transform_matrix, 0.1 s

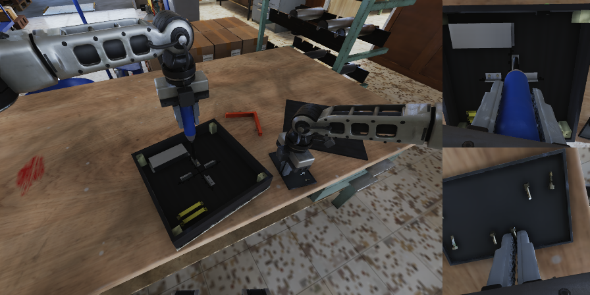R 459 -211 775, 0 0 -100, -97 -25 0, 5. L 501 81 947, 0 0 -100, 34 -94 0, 31. Base. Head -1 48. Camera 118 -1 1269, 67 -1 -75, -1 -100 0
right matrix: 0.248 -0.969 0.004 0.459 -0.969 -0.248 0.000 -0.211 0.001 -0.003 -1.000 0.775; gripper: 0.005
left matrix: 0.942 0.336 0.003 0.501 0.336 -0.942 -0.001 0.081 0.002 0.002 -1.000 0.947; gripper: 0.031
base: 0.000 0.000 0.000
head: -0.014 0.842

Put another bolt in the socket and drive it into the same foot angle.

right matrix: 0.248 -0.969 0.002 0.459 -0.969 -0.248 -0.001 -0.211 0.001 -0.002 -1.000 0.774; gripper: 0.007
left matrix: 0.942 0.336 0.001 0.501 0.336 -0.942 0.001 0.081 0.002 0.000 -1.000 0.941; gripper: 0.000
